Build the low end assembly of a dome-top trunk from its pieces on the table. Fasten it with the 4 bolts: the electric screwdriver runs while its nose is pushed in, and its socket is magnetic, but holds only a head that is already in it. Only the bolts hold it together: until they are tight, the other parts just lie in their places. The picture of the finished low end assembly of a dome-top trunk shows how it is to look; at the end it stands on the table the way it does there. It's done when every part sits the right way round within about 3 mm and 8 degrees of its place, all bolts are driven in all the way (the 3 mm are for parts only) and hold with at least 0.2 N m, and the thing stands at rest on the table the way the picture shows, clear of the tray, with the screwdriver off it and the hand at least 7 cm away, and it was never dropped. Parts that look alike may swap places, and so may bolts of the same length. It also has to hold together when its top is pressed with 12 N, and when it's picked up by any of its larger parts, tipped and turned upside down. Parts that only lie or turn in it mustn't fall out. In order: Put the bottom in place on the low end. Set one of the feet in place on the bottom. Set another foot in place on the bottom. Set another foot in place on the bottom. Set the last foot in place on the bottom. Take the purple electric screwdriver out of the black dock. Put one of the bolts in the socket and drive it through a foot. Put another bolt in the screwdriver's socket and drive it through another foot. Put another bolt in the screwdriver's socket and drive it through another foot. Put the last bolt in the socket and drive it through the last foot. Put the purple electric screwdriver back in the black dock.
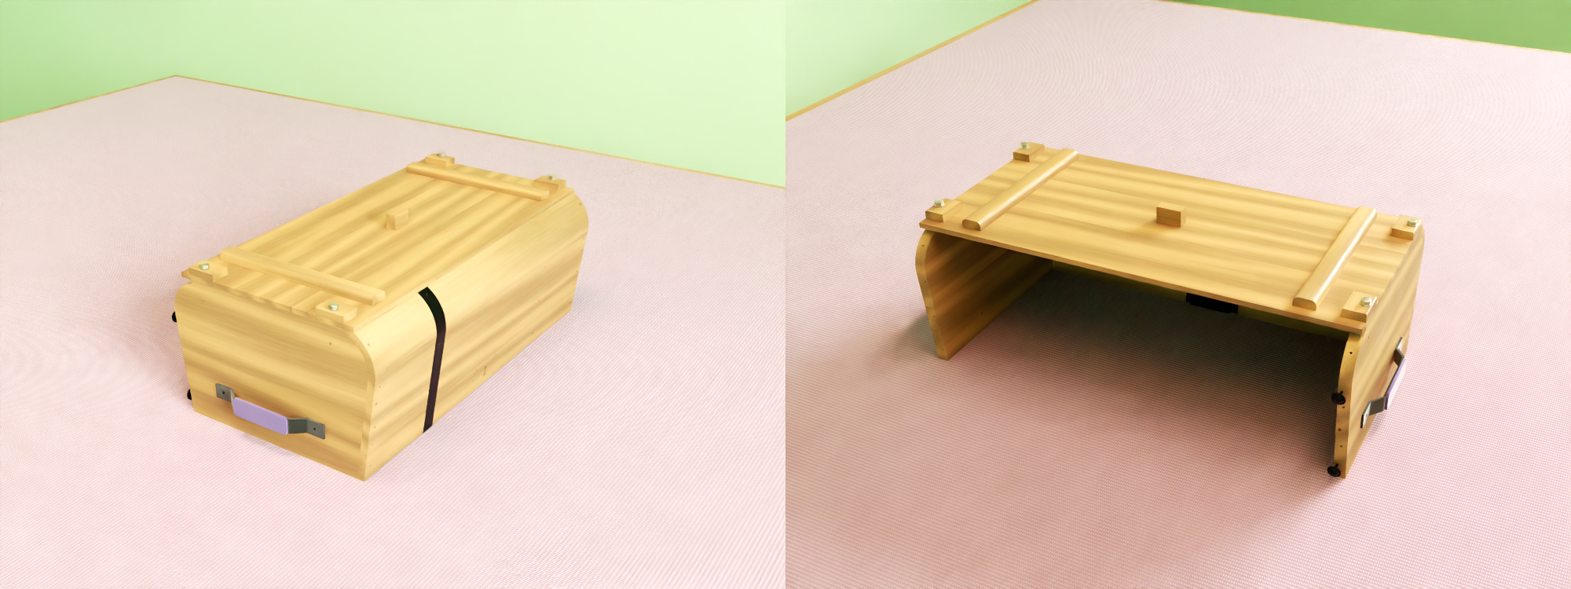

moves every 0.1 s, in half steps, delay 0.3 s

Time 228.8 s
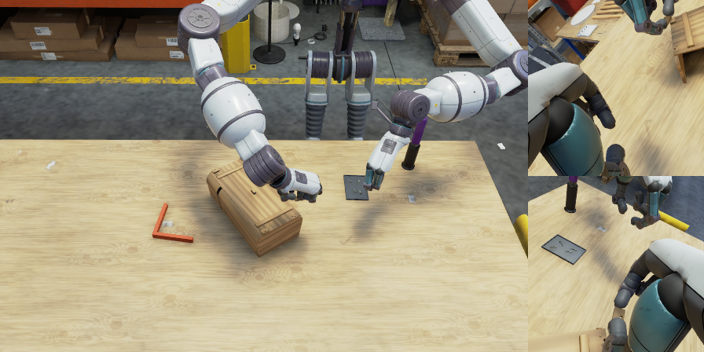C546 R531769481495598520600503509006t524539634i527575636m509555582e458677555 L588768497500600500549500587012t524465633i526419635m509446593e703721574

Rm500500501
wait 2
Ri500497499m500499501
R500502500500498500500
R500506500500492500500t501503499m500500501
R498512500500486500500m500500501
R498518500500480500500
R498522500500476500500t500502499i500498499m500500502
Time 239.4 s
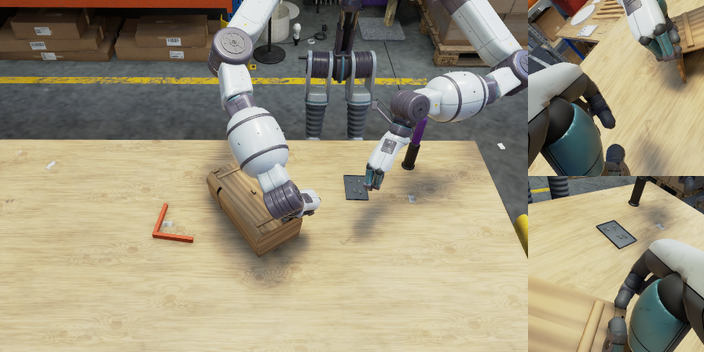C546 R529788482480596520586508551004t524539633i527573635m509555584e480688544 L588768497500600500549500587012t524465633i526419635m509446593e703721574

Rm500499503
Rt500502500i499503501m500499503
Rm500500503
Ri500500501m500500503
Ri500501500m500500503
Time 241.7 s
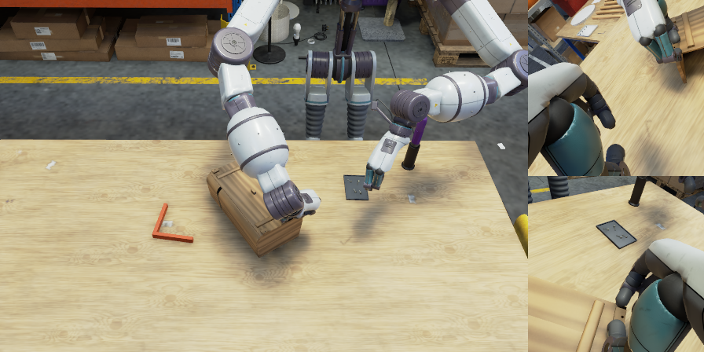C546 R529789482480596520586508551013t524534634i526581635m508555593e480688544 L588768497500600500549500587012t524465633i526419635m509446593e703721574

Ri500499500
Ri500498500
hold
hold
hold
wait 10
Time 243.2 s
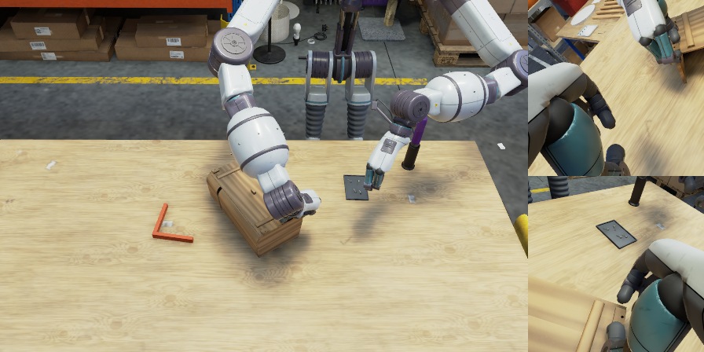C546 R529789482480596520586508551015t524533633i526584635m508555593e480688544 L588768497500600500549500587012t524465633i526419635m509446593e703721574

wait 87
R500490500 L510492500
R500478500t500499500i500501500 L524482500
R500464498 L546468499
R500458500500504500500 L566458501
R514452510498508498500e466468509 L580448502
R532448523496512498500 L586438504
R555456541494514496500 L588434504
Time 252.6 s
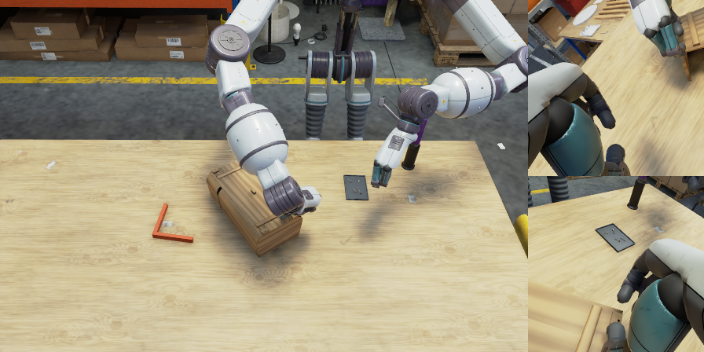C546 R529781481480596520587508549017t524532633i526584635m508555593e477685545 L599761497500600500549500587012t524465633i526419635m509446593e710717577

R573466555494516496500e458472521 L588436504e563442539
R581472562496516496500 L590438502
R583470560496516496500 L592438500
R581472562496518496500e474478513 L586444500
R581474564494518496500 L576448497
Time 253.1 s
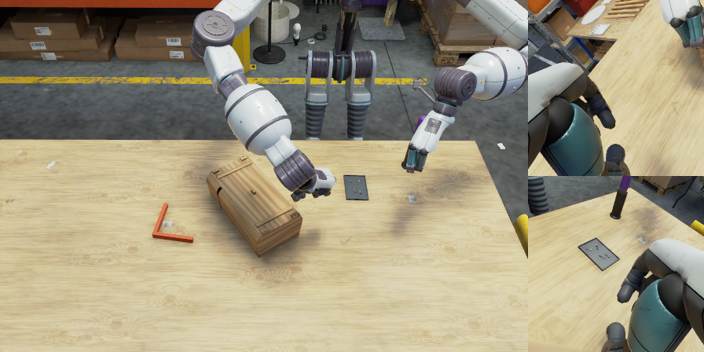C546 R543772492484597517592509539017t524532633i526584635m508555593e467677549 L619746498500600499549501587012t524465633i526419635m509446593e726704587

R581470564494516494500 L560454497
R581472564496516494500e492480504 L542470499
R581474560496516494500 L522484502
R581472560494516496500
R579476562494516496500e508470492 L502502500
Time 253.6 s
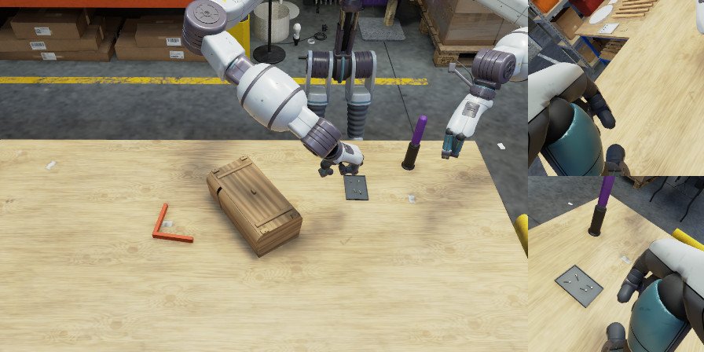C546 R565765508488598515597508525017t524532633i526584635m508555593e462671551 L637734498500600500549500587012t524465633i526419635m509446593e736694596

R581472562494516496500
R581470562496516496500 L500498500500498500500
R581470564496516496500e530458481
R581470562494516496500 L500500500
R583470564494516494500e550444477
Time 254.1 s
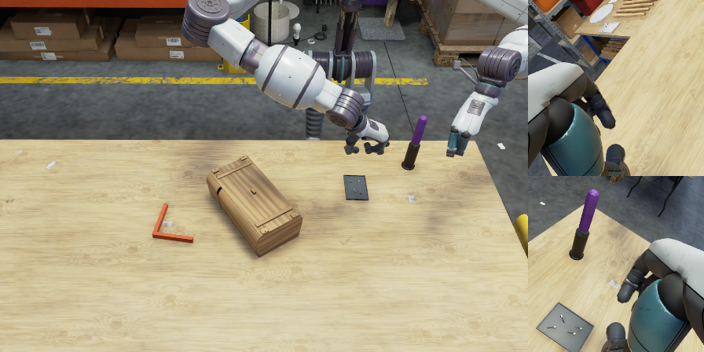C546 R586758524492599511599507510017t524532633i526584635m508555593e466663548 L638733498500600500548500587012t524465633i526419635m509446593e736693596

R583474562494514496500
R581476560494514496500
R583480560494516496500
R581480562494516496500
R583482562494516496500
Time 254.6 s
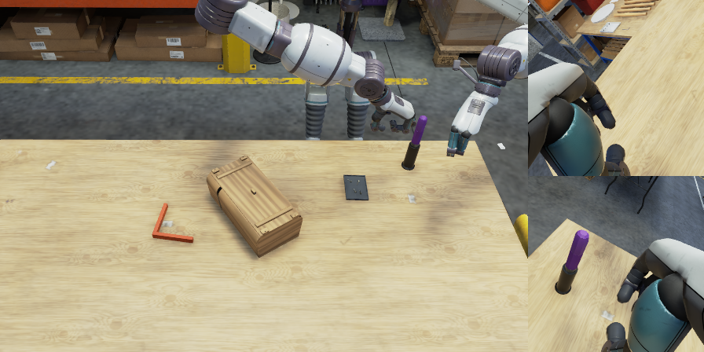C546 R607750540496600507600505496017t524532633i526584635m508555593e480649542 L638733498500600500548500588012t524465633i526419635m509446593e736693596

R585484562494516496500
R581486556494516496500
R571488551494514496500
R555492541496510498500e556530485
R539494531498506498500
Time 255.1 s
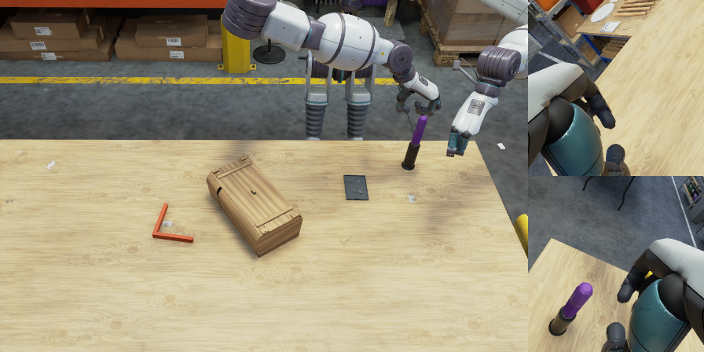C546 R631746556499600502598502480017t524532633i526584635m508555593e498653535 L638733498500600500548500588012t524465633i526419635m509446593e736693596

R522496518498504498500
hold
hold
hold
hold
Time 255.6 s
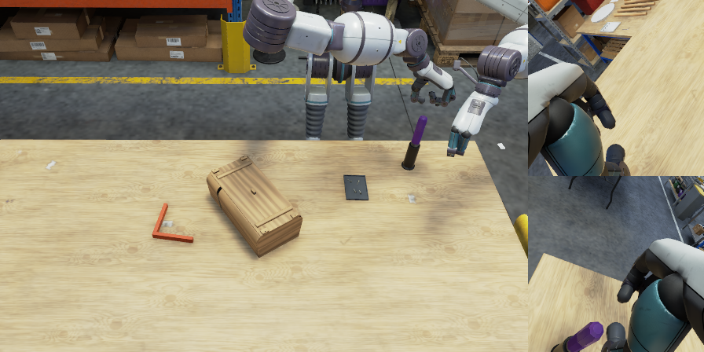C546 R638745562500600500597500476017t524532633i526584635m508555593e507658533 L638733498500600500548500588012t524465633i526419635m509446593e736693596

hold
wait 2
Rt501497505i500505507m500500505
Rt501485516i501519517m499502525
Rt502468519i503534518m499527550
Rt499465513i504533510m500567552
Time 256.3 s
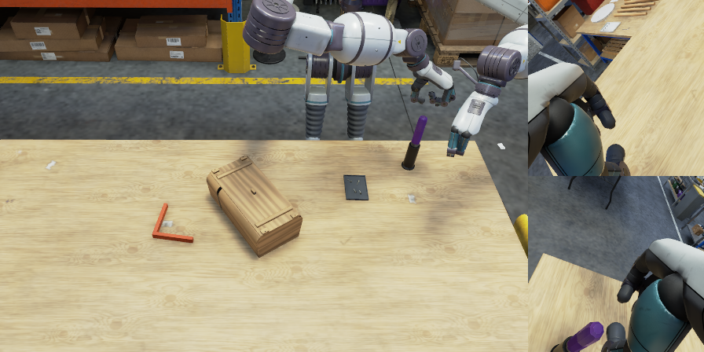C546 R638745562500600500597500476021t524530637i525588641m508554597e507658533 L638733498500600500548500588012t524465633i526419635m509446593e736693596

Rt497472503i507522501m502563532
Rm502538509
Rt498493498i504504499m501519500
hold
hold
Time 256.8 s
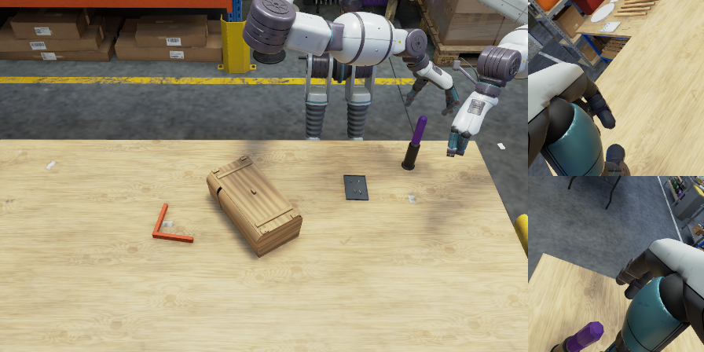C546 R638745562500600500597500476114t522489653i533627655m509621655e507658533 L638733498500600500548500588012t524465633i526419635m509446593e736693596

hold
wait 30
R500502500t500507502i500499501m500499500
R500514502t500511502i500495501m500495500
R500530502t500513501i500492501m500492500
R500548502t500512500i500491500m500490500e506534498
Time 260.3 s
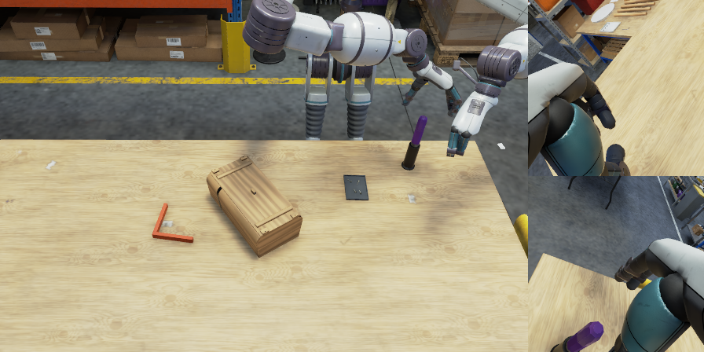C546 R638745562500600500597500476118t522490653i534629654m509629655e507658533 L638733498500600500548500588012t524465633i526419635m509446593e736693596

R500562502t500510500i500490500m500490500
R500570500t500510500i500491500m500490500
R498574502t500510500i500490500m500489500
R496574502t500511500i500490500m500489500e500558506
R494572504t500511500i500489500m500489500
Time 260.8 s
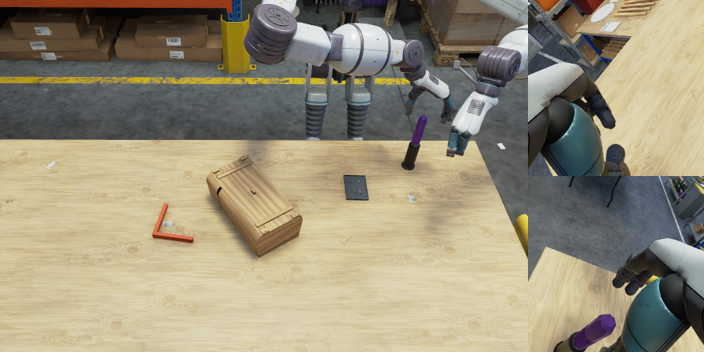C546 R638758562500600500597500476087t522507653i534614655m509615655e508668533 L638733498500600500548500588012t524465633i526419635m509446593e736694596

R496570504t500509500i500489500m500489500
R498570502t500508500i500489500m500489500
R500558500t500501500i500495500m500495500e504542506
R502540500t500501500i500495500m500495500
R502524500t500498500i500499500m500499500
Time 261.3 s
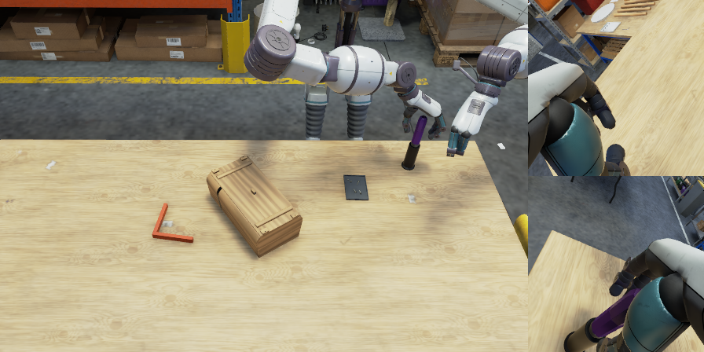C546 R637776563500600500597500476054t522522653i534597655m509597655e508684535 L638733498500600500548500588012t524465633i526419635m509446593e736693596

R500520502t500504499i500497499m500497499
R500516500t500511498i500494499m500495498
R498514500t501515497i499492499m500492498
R498514500t500510498m500494499
Rt500507499i500495500m500495500
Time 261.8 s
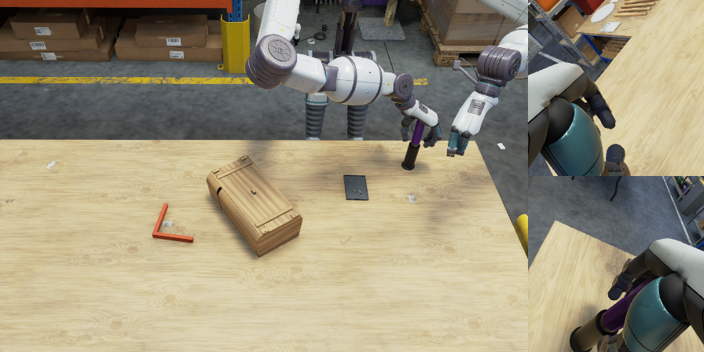C546 R638783563500600500597500476040t522529652i534590654m509590653e509688535 L638733498500600500548500588012t524465633i526419635m509446593e736693596

Rt500506500i500496500m500496500
Rt501508499i500495500m500495500
Rt501509498i500495499m500495499
Rt501510498i500496499m500496499
Ri500497499m500496499
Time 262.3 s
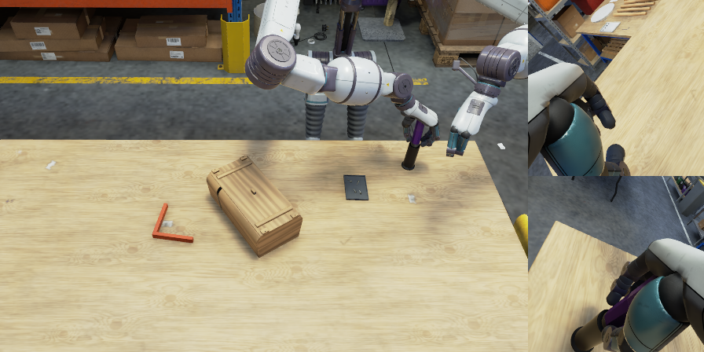C546 R637783563500600500597500476024t522536652i533581654m509581653e509689536 L638733498500600500548500588012t524465633i526419635m509446593e736694596

Rt500510498m500497500
Ri500497500m500496500
Rt501511498
Ri500497500m500496499
Rt501512498i500497500m500495499
hold
hold
Ri499497499
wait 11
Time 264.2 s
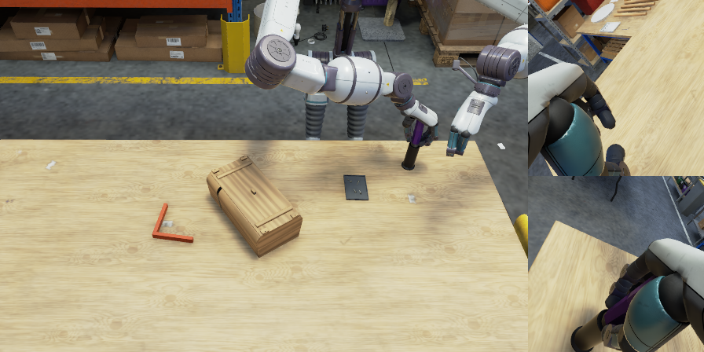C546 R637783563500600500597500476021t522537653i533577654m509579653e509689535 L638733498500600500548500588012t524465633i526419635m509446593e736693596

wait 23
R500510498
R500498498
R500482498
R500466500t500513497i500494499m499493498
R500450504
R498442504t500514496m500492497e498452492
R498430500
R500412498
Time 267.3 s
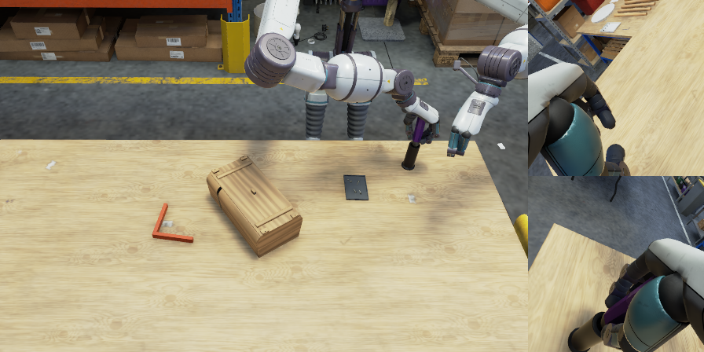C546 R637777563500600500597500476020t522538653i534577654m509579654e508685535 L638733498500600500548500588012t524465633i526419635m509446593e736693596

R498400496e494416494
R488396492t501514496
R472408485500504500500e466416505 L498506502500502500500t500497500i500502500
R449436465502508500500 L488518506502504500500t501495500i501505500
R429458447502512500500 L478532512502508502500
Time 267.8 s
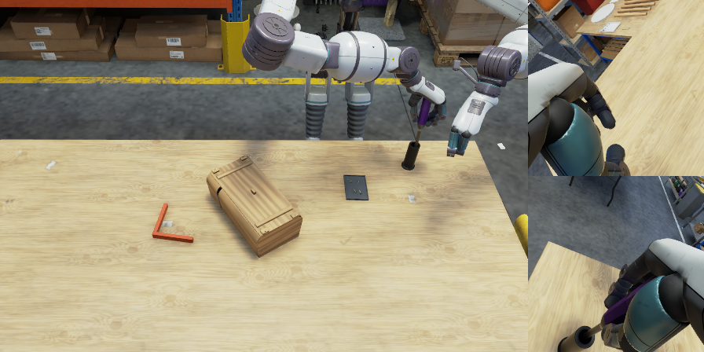C546 R635752562500600499597500476020t522538653i534577654m509579654e505666533 L638733498500600500548500588012t524465633i526419635m509446593e736693596

R417466436502514500500e407458530 L466550519502512504500t500497500i500505500
R413468436500514500500 L458564525502516504500i500504500
R413468438500512502500 L451572529502520504500t499498500e486528496
R413468440500512502500 L445578531502522504500t500497500
R415468438500514502500e417458550 L445582531504522504500t500500499i500502499
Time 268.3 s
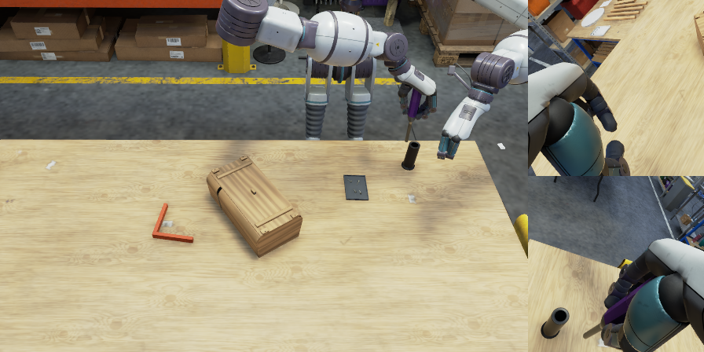C546 R618742550501600500594499466020t522538653i534577654m509579654e484654539 L632742502498600501555500583004t524460634i527425635m509446593e735698597

R413474440502514502500 L445588533504520504500t501498498i501504498m500500496
R415474438500514500500 L443582531504520506500i501504499
R415478438500512500500e431476549 L445584533504522506500t500498499m500500496
R415484442500512502500 L445582533504522506500t499500501i499497501m500500499
R415484442500514502500 L445580533502522506500t500500501i499497501m500500504
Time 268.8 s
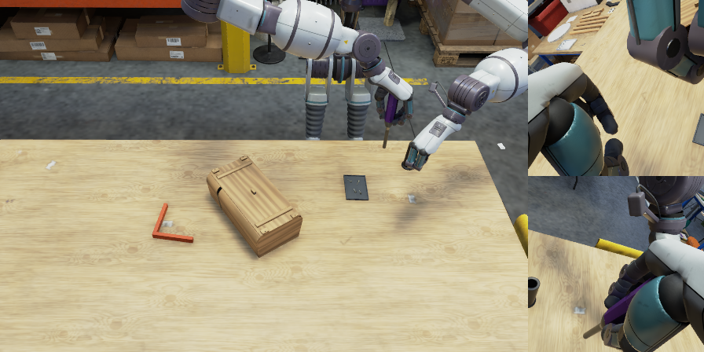C546 R594734532501600500589499454020t522538653i534577654m509579654e462645553 L616765511495600506572500570000t525457632i528430634m509446589e729707595

R415482440500514502500m499492497e445488551 L445580531502522504500t500500501m500500503e470536489
R413484438500514500500 L445582533502522504500m500500503
R411490436500512500500t502514496e453494547 L443582533504520506500
R411498438500512500500i498494498 L445584535504520506500
R421496442500512502500 L449578531504520504500
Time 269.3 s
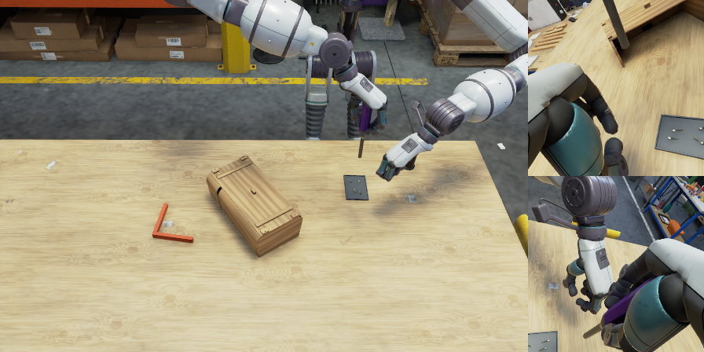C546 R571730516501600500583499444020t522538653i534577654m509579654e447642566 L601786519492599509584501554000t524456633i527427635m509446592e722718592

R433494451500510502500t501514496e477500528 L456570523502518504500
R451498463500508502500 L466564519502514504500
R470502477 L480554512500508502500
R488502490 L492542506
Rt500514496 L498532504
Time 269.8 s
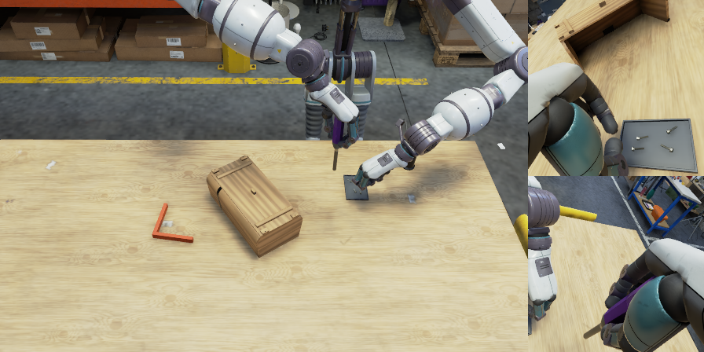C546 R554730504500600500578500437020t523538653i533577654m509579654e438643574 L590804526491599514591503541000t524456633i527427635m509446592e712729589

R500498500 L502518502
hold
hold
hold
hold
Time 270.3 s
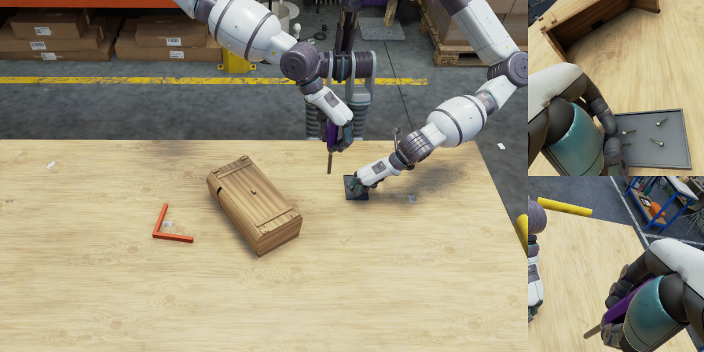C546 R552730503500600500578500437020t523538653i533577654m509579654e438643575 L589810527491599513592503540000t524456633i527427635m509446592e710732590

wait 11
Rt500514496
hold
hold
hold
hold
hold
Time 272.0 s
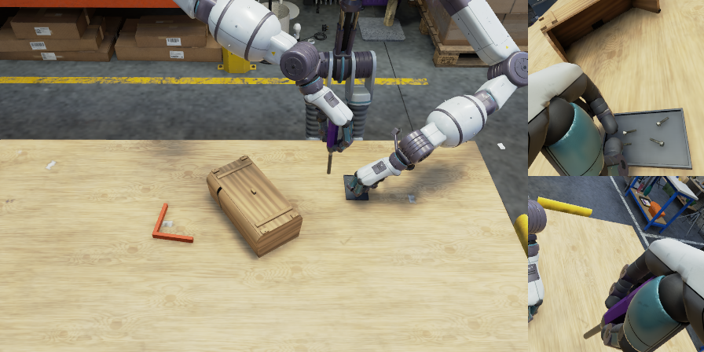C546 R553730503500600500578500437020t522538653i533577654m509579654e438643575 L589810527491599513592503540000t524456633i527427635m509446592e710732590

hold
Rt500513496
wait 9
Rt500514496
hold
hold
hold
hold
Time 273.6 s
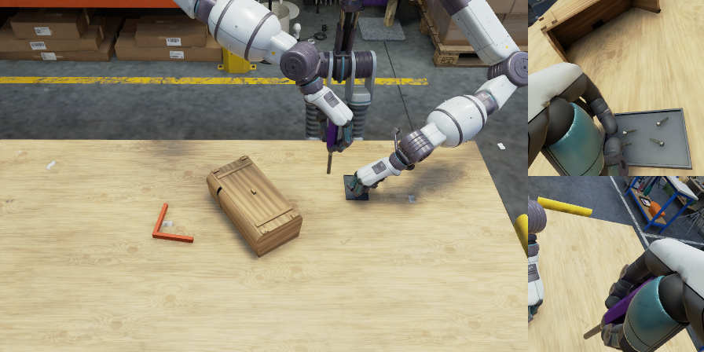C546 R553730503500600500578500437020t522537653i533577654m509579654e438643575 L589810527491599513592503540000t524456633i527427635m509446592e710732590

hold
hold
hold
hold
hold
hold
hold
hold
Rm500492497
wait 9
Rt500513497
hold
hold
hold
hold
hold
hold
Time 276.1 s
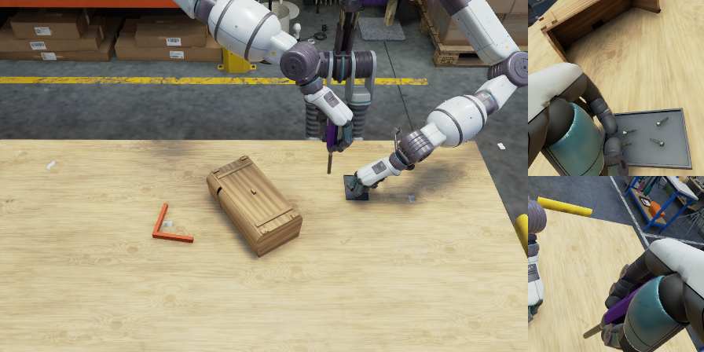C546 R553730503500600500578500437020t522537653i533577654m509579654e438643575 L589810527491599513592503540000t524456633i527427635m509446592e710732590

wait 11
L496500502
L486504504502500496500
L478510506502500492500
L478514504502502492500
L484516504
L492516502500500498500
L496514502
L500508500
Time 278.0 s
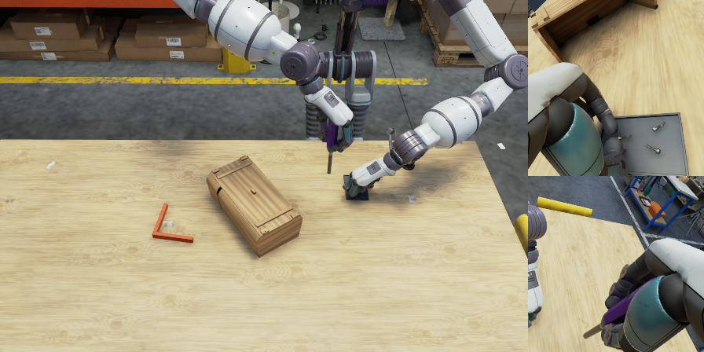C546 R552730503500600500578500437020t522537653i533577654m509579654e438643575 L585813528495599515592498539000t524456633i527427635m509446592e706734587

L500504498500500500500
L496502498
L492504498
L490504496t500500501
L490502496
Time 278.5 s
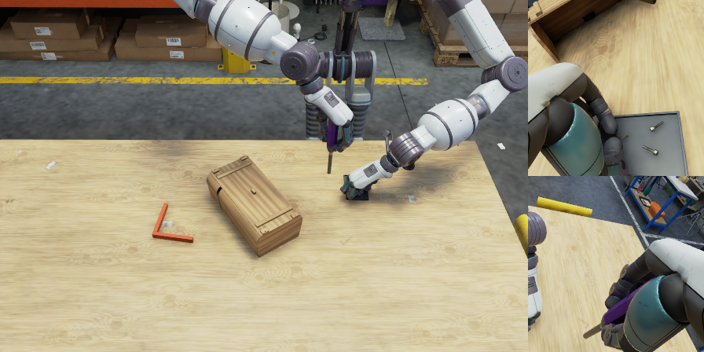C546 R553730503500600500578500437020t522537653i533577654m509579654e438643575 L585815528496599515592498540000t524456633i527427635m509446592e704735587

L494500500
L500498502i500499501
L502492502
L502484498500504500500
L504484496500510500500e502482486
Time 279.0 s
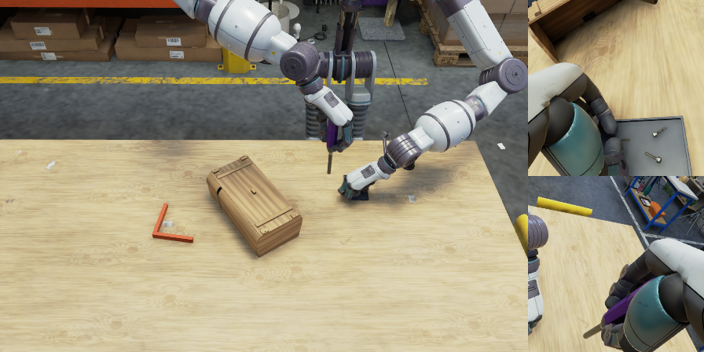C546 R553730503500600500578500437020t522537653i533577654m509579654e438643575 L583816527496599515592498540000t524456634i527428635m509446592e703735586

L506490496500518502500
L508496494500526502500
L508496494502532502500
L508490490500532502500
L508490494500530502500
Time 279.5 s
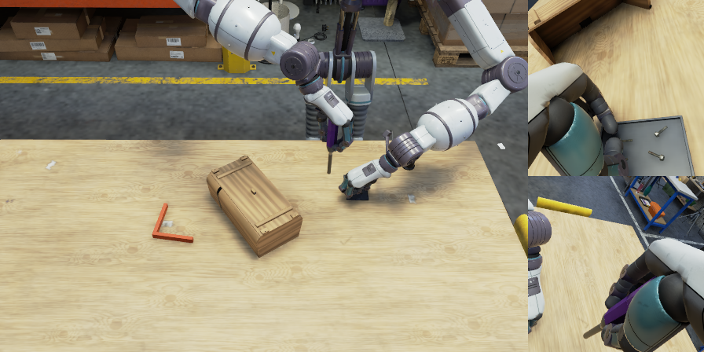C546 R552730503500600500578500437020t522537653i533577654m509579654e438643575 L584813527497599515596499528000t524456634i527427636m509446592e703732584

L508494496500524502500
L506496498502516502500
hold
hold
L500500500
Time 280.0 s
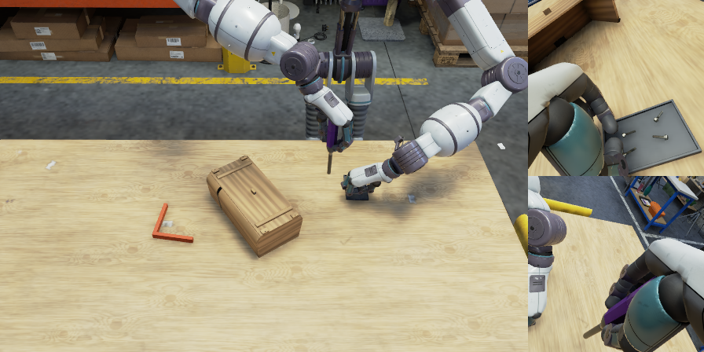C546 R552730503500600500578500437020t522537653i533577654m509579654e438643575 L586811525498599516600501505000t524456634i527427636m509446592e701730579

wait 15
Rt500514496
hold
hold
hold
hold
hold
hold
L498502504500496500500
Rm500491496 L494504510500492500500
L490506516500488502500
L486508520498486504500
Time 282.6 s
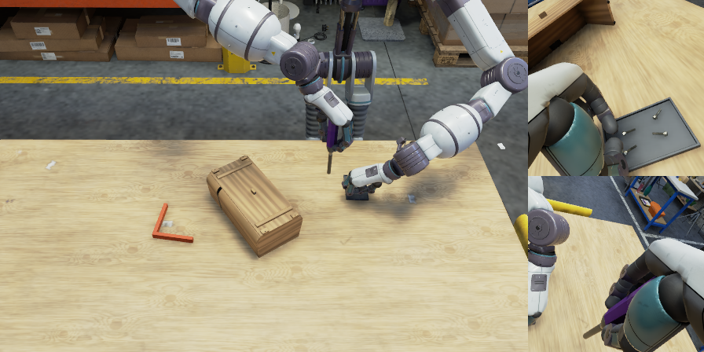C546 R553730503500600500578500437020t522537653i533577654m509579654e438643575 L586811525498599516600501505000t524456634i527427636m509446592e701730579

Ri500495499 L488512518498486504500
L492516512500490502500
L496518506
Rt501514496 L498516502e498502498
L498510500
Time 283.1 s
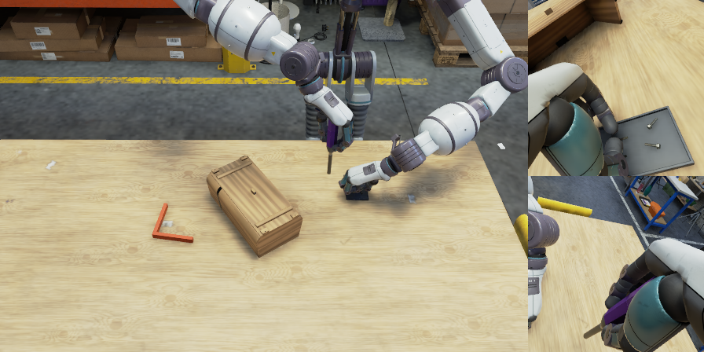C546 R553730503500600500578500437020t522537653i533577654m510579654e438643575 L584813529495599515599503516000t524456634i527427636m509446592e702733583

hold
hold
Lt499501500
hold
Lt499500500i500501500
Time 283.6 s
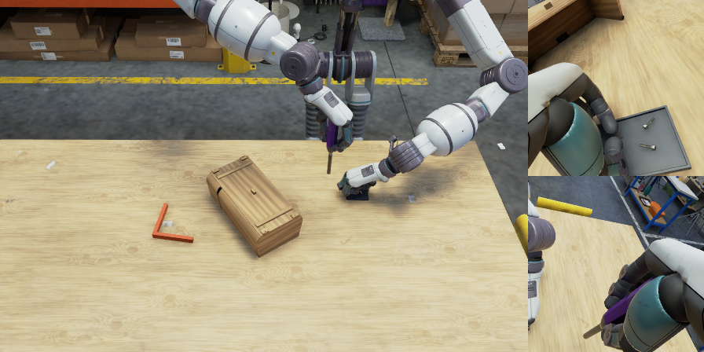C546 R552730503500600500578500437020t522537653i534577654m510579654e438643575 L583816529495599516599503517000t525455633i527427636m509446592e702733583

Lt500496500i500505500
hold
Lt500496501i501505500
Lt500497501i501504500
Lt500500501i500501500
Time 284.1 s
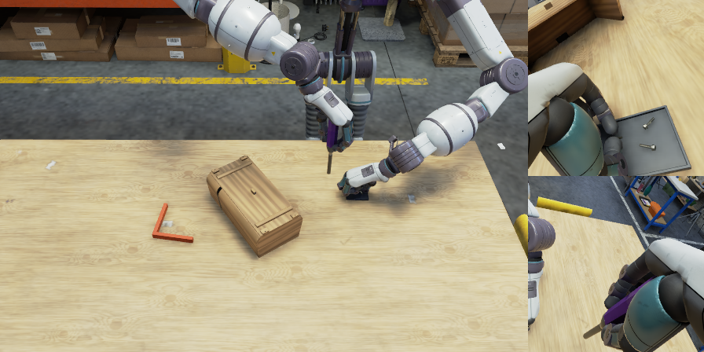C546 R552730503500600500578500437020t522537653i534577654m510579654e438643575 L583816529495599516599503517000t524452633i527431636m509446592e702733583

Lt500499499i500502499m500500499
Li500502499m500500497
Lm500500496
hold
Lm500500497
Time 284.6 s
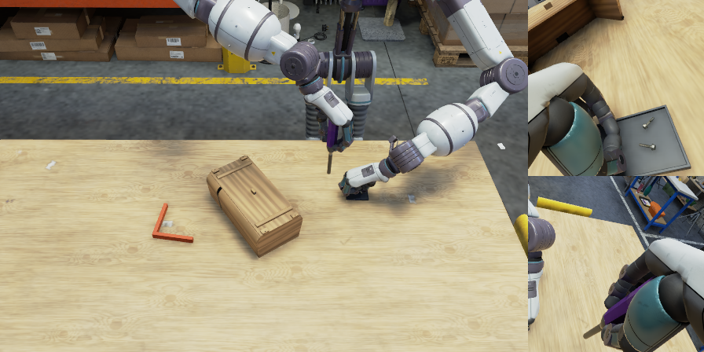C546 R553730503500600500578500437020t522537653i534577654m510579654e438643575 L583816530494599516599503517000t524451633i528434636m509446591e702733583

hold
Rt501514496
hold
L502500500
L502490500
